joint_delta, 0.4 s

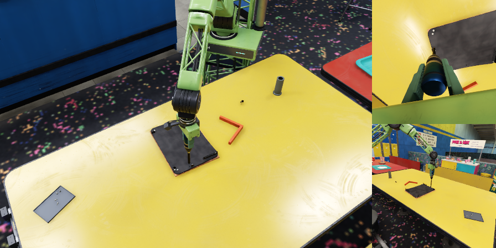R joints -6 47 83 0 49 49, 979 97 940, 1 0 -100, -68 -73 0, 36. Torso joints 630. Base. Camera 1764 400 1971, -63 -25 -73, -34 94 -3

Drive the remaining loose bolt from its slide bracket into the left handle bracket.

R499506506500488501464 B500500500
